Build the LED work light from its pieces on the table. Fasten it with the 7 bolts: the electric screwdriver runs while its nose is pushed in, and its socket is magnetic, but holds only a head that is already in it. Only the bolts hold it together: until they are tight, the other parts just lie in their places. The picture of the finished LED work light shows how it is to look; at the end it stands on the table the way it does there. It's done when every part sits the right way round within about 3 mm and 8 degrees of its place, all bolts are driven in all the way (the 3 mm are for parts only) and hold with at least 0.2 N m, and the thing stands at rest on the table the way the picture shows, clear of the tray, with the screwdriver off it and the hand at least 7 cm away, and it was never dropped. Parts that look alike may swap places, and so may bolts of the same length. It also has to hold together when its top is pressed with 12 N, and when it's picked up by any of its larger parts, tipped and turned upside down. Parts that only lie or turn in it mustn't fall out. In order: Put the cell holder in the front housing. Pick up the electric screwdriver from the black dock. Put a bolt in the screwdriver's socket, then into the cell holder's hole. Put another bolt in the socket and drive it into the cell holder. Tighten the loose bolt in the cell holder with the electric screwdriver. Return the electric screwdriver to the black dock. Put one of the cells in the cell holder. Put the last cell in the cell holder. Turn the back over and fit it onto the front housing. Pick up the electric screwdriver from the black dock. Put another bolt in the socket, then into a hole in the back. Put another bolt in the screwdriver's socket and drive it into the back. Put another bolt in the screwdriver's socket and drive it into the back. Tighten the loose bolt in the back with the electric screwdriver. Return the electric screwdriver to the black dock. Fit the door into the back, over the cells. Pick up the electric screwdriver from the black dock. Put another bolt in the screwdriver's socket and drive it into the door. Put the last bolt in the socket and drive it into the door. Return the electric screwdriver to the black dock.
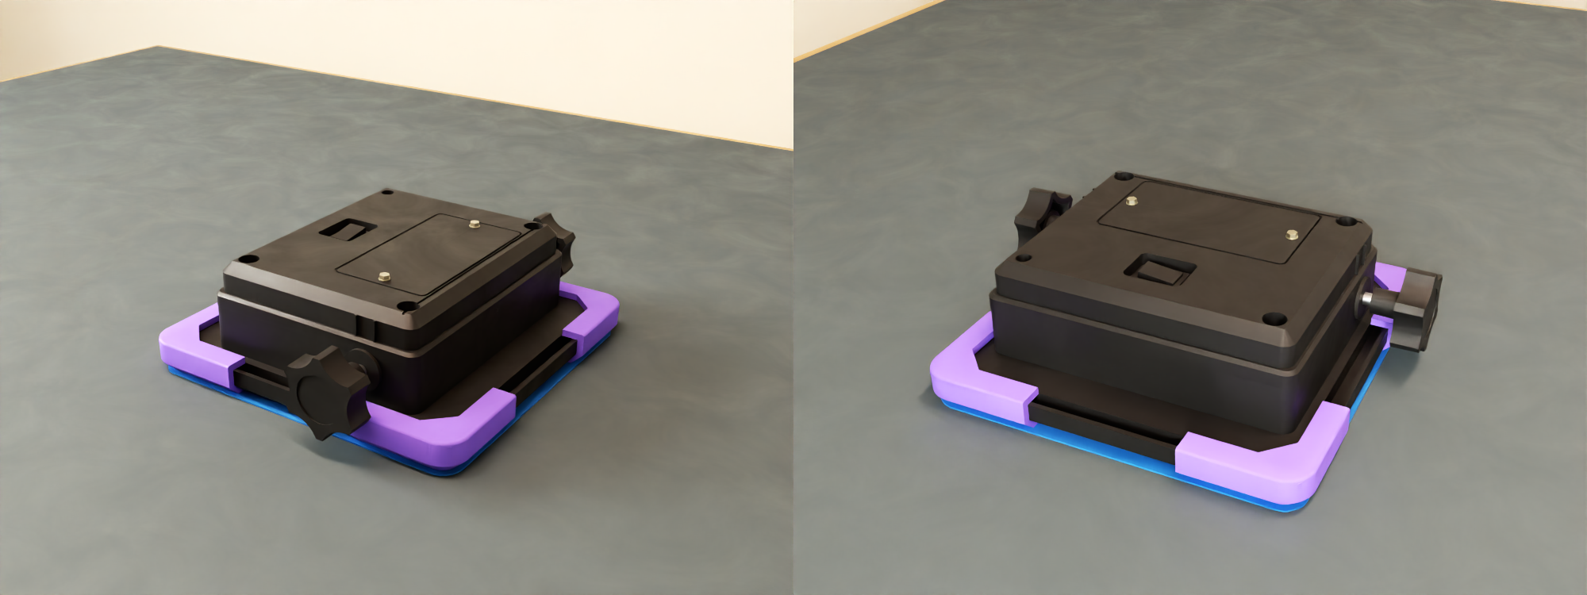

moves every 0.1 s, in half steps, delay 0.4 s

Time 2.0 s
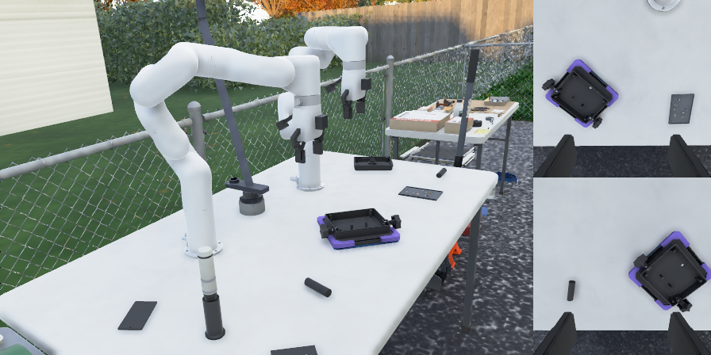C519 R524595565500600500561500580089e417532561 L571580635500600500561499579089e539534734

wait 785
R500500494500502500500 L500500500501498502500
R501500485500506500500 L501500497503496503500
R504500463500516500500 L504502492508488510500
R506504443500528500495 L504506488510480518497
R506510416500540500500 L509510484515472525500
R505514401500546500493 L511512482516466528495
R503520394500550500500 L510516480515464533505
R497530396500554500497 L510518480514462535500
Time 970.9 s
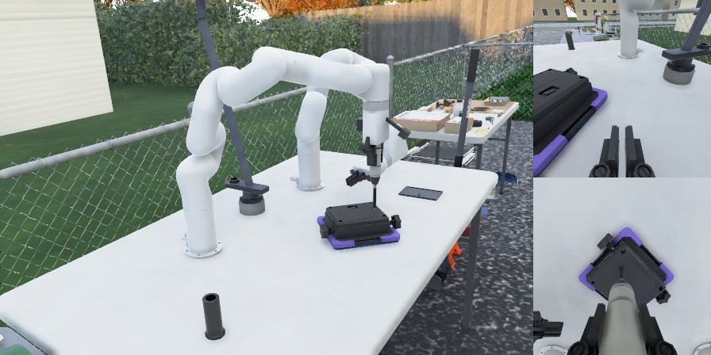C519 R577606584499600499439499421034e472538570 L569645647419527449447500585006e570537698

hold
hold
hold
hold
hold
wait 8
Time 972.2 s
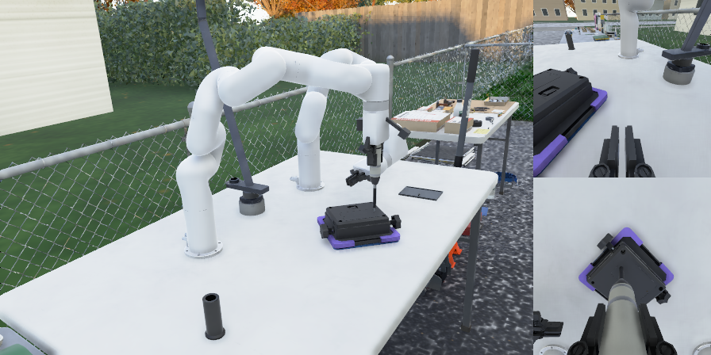C519 R577606584499600499439499421034e472538570 L569645647419527449447500585006e570537698

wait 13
R501502502
R501506502
R499510503
R499508503
R499504503
hold
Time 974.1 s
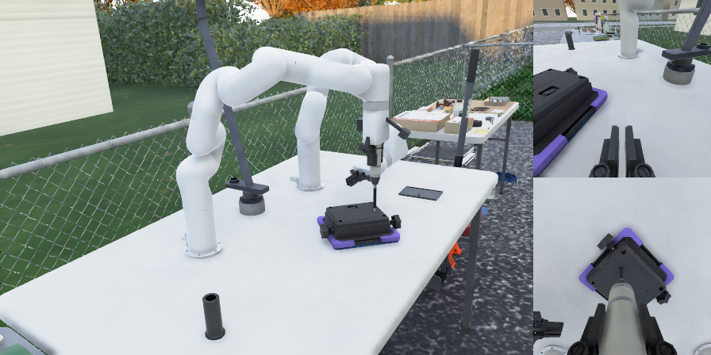C519 R577606584499600499439499421034e472538570 L569645647419527449447500585006e570537698

hold
hold
hold
hold
hold
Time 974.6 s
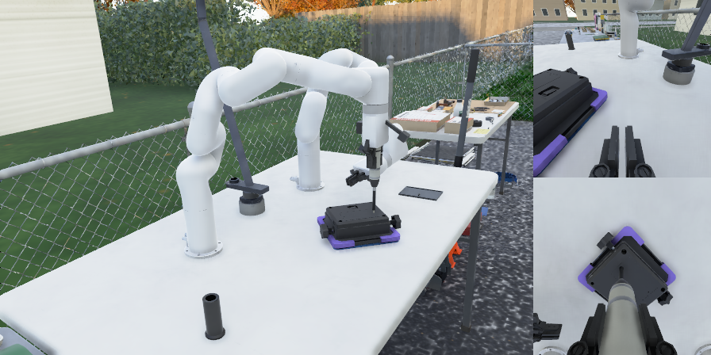C519 R577608584499600499439499421034e472538570 L569645647419527449447500585006e570537698

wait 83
R500500500 L504500501501498497500
R500502500 L513500502503494495500
R500504500 L528500503509486489500
R500504500 L544500504517478482500
R500504500 L563500504525470473500
R498504501 L574502507529462467500
R498506501 L577504508537456465500
R496510501 L573508510541454465500
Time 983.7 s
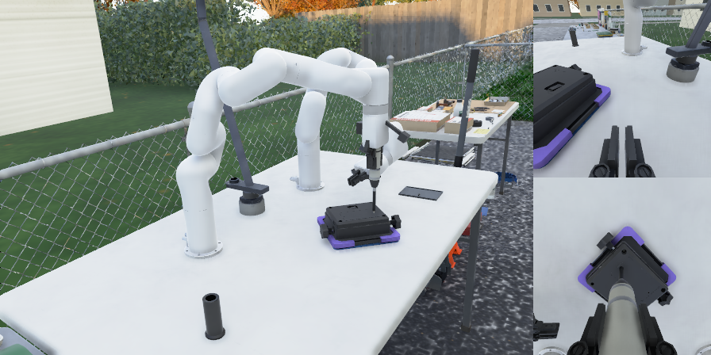C519 R577609584499600499439499421034e472538570 L572645647422531446443500582006e567536699

R497512499 L568510509544454468500
R497514499 L562512509546454472500
L555512507549454477500
L549512507553454480503
L544508506554456484500
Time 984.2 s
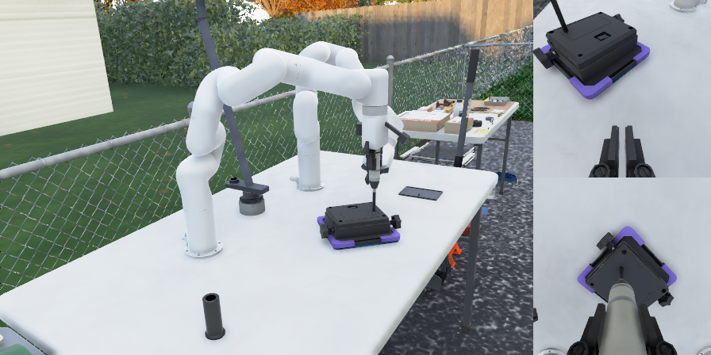C519 R577610584500600499439499421034e471538570 L590646649455565439419498558006e546529702

L540508506553456487500
L540506506550454492500
R497512499 L535508505551452496500
L534506508544450500500
L530508507537446504500
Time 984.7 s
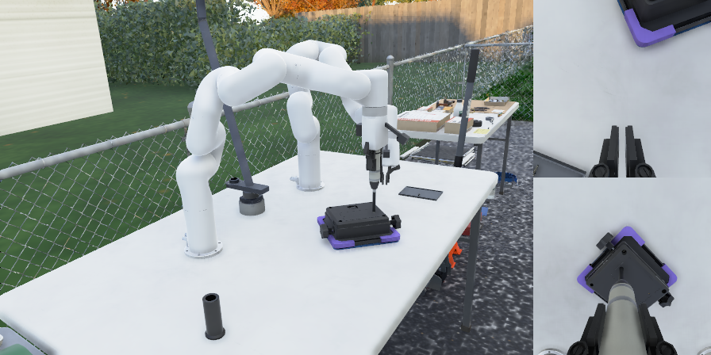C519 R577610584500600499439499421034e471537570 L604649651489593464402497521009e533528702

R498512501 L532506506525440504500
L530506503516438503500
R498514501 L531506504508432504500
L528508503503432503500
L528506503502430499500
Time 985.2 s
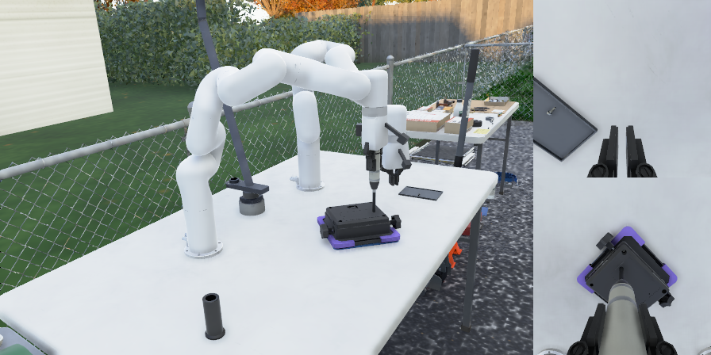C519 R576610584500600499439499421034e471537570 L613651654498600501403499476008e542529698

L527506504500430500500
L524504503500432500500
R497512499 L527506504500430500500
L523506499500432500500e523506507
L525506504500430500500
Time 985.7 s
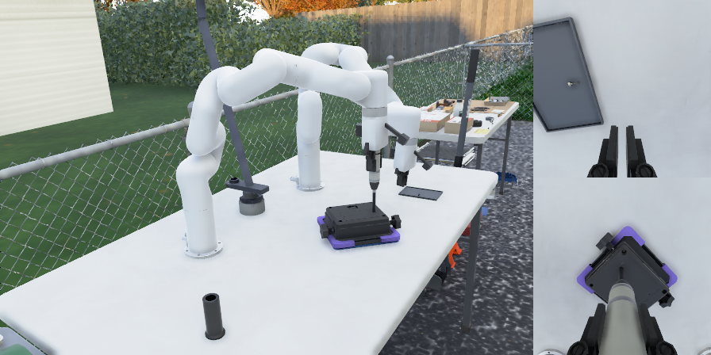C519 R577610584500600499439499421034e471538570 L621653654493600506433500425008e553531698

L524504503500432500500
R497512499 L523504501500432500500
R497514499 L524506503500430500500
L522508501500432500500
R498514501 L526506502499430498500
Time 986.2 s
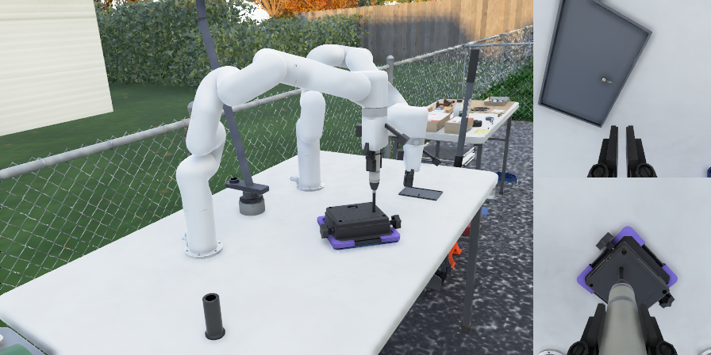C519 R577611584500600499439499421034e471537570 L627654655491600501490500401008e559532699

L523506501499432498500
L520506502500442500500
L516504503500450500500
L513502500500466500500
L506502500500478500500
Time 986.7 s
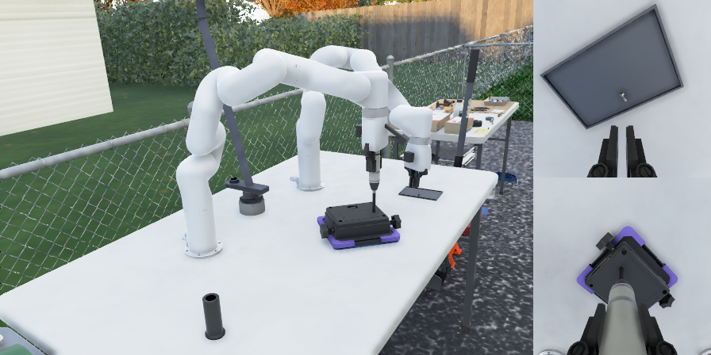C519 R577611584500600499439499421034e471538570 L634655656492600496550500413008e563534699

L504502501
R497512499
hold
hold
hold
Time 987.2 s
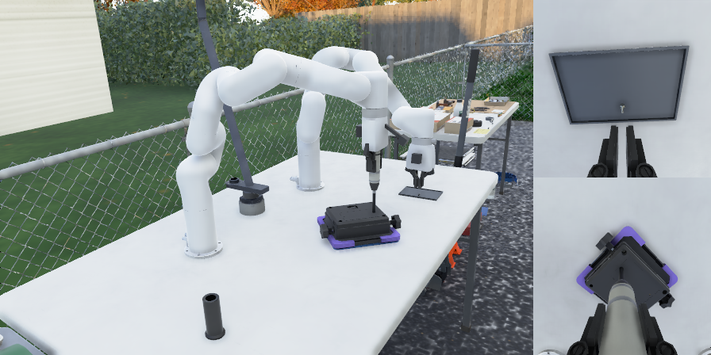C519 R577611584500600499439499421034e471538570 L637657656494600493579500439008e564534699

hold
hold
hold
hold
hold
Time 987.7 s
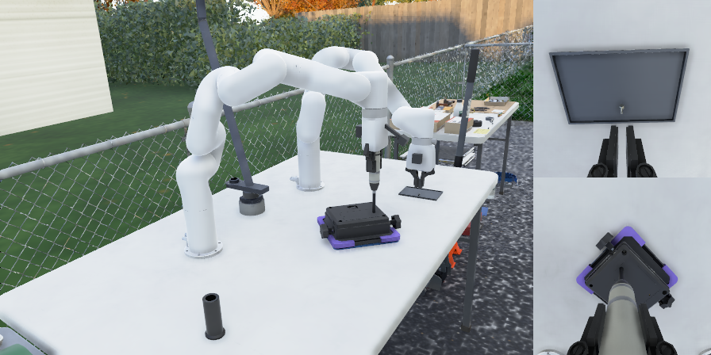C519 R577611584500600499439499421034e471538570 L638657656495600493580500440008e565534699

hold
hold
hold
hold
hold
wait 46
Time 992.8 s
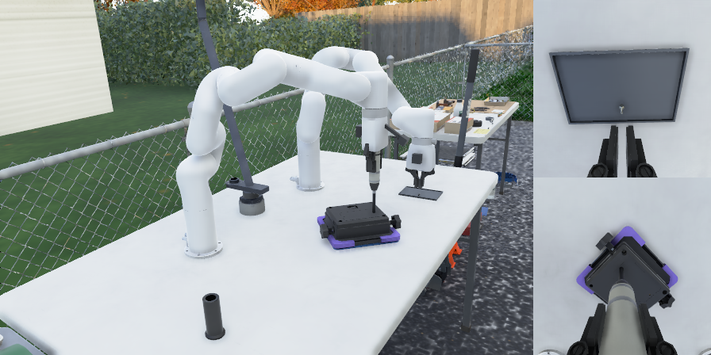C519 R577611584500600499439499421034e471538570 L638657656495600493580500440008e565534699

hold
hold
hold
hold
hold
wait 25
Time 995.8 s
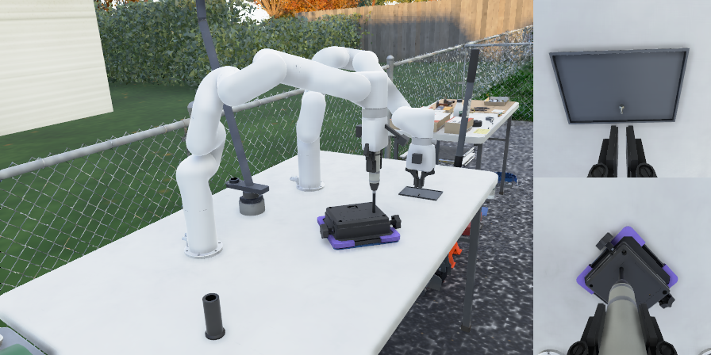C519 R577611584500600499439499421034e471538570 L638657656495600493580500440008e565534699

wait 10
L501502502502500499500
R498510501 L504508505503500497506
R498508501 L508516510506500494500
R500504500 L512526517510502492503
R500500500 L509528514511502494500
R500494500 L506530511507502496500
R498488501 L503524501
R500478500 L501520502
